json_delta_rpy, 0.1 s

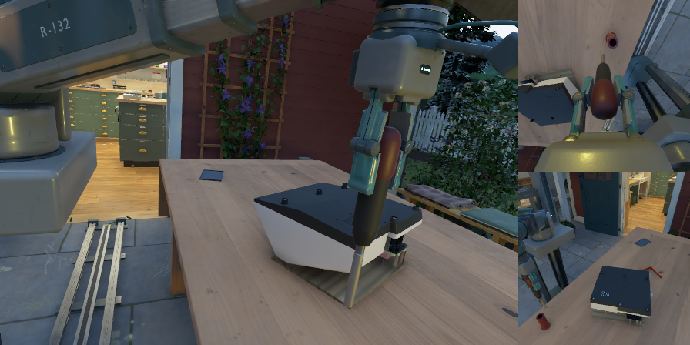R 493 -330 1085, 0 1 -100, -96 -27 0, 33. Base. Camera 261 -583 1163, 35 90 -26, 94 -33 10

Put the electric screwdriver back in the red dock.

{"arm": {"position": {"x": -5.1, "y": -6.1, "z": -5.7}, "grip": 0.16}}
